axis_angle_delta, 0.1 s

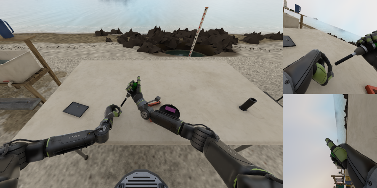R 579 86 221, 19 68 71, 97 -2 -24, 0, tips 68 94 80, 22 47 83, 6 36 71, -12 35 71, -28 43 74. L 510 146 41, 64 -56 -52, -72 -68 -14, 0, tips 19 -41 106, 19 -53 107, 7 -45 63, -10 -43 56, -22 -42 51. Base. Head 0 45. Camera 104 2 591, 71 0 -71, 0 -100 0

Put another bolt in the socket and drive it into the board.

right position: 0.0 0.0 0.1; rotation: -0.55 0.83 0.07 0.1; thumb: -0.4 0.2 0.0; index: 0.0 -0.1 -0.2; middle: 0.0 0.2 -0.2; ring: 0.0 0.1 -0.3; little: 0.0 0.0 -0.2
left position: 0.0 0.0 0.0; thumb: 0.1 -0.4 -0.2; index: 0.1 0.4 -0.3; middle: 0.0 0.1 0.1; ring: 0.0 0.0 0.0; little: 0.1 0.0 0.1
base: 0.0 0.0 0.0
